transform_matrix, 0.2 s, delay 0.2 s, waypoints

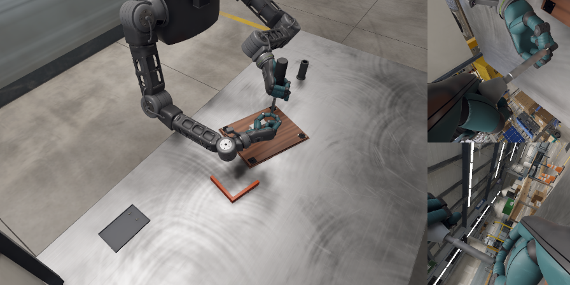R 538 -63 177, -30 92 24, 95 31 2, 0, tips 18 38 106, 19 51 108, 7 44 65, -10 43 57. L 598 -53 300, 91 35 -21, -27 91 32, 0, tips 36 -65 101, 19 -35 72, 5 -34 71, -9 -30 68. Base. Camera 936 -801 962, -45 47 -76, 72 69 0
right matrix: 0.053 0.952 -0.301 0.538 -0.239 0.305 0.922 -0.063 0.969 0.023 0.244 0.177; gripper: 0.000; thumb: 0.018 0.038 0.106; index: 0.019 0.051 0.108; middle: 0.007 0.044 0.065; ring: -0.010 0.043 0.057
left matrix: -0.306 -0.268 0.914 0.598 0.236 0.908 0.345 -0.053 -0.922 0.321 -0.215 0.300; gripper: 0.000; thumb: 0.036 -0.065 0.101; index: 0.019 -0.035 0.072; middle: 0.005 -0.034 0.071; ring: -0.009 -0.030 0.068
base: 0.000 0.000 0.000

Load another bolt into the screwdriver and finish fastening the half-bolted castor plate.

right matrix: 0.053 0.953 -0.299 0.538 -0.234 0.303 0.924 -0.063 0.971 0.021 0.240 0.168; thumb: 0.019 0.040 0.105; index: 0.020 0.049 0.106; ring: -0.010 0.042 0.059
left matrix: -0.310 -0.268 0.912 0.599 0.231 0.910 0.345 -0.052 -0.922 0.318 -0.220 0.302; thumb: 0.034 -0.070 0.099; index: 0.021 -0.044 0.056; middle: 0.006 -0.044 0.054; ring: -0.009 -0.042 0.048
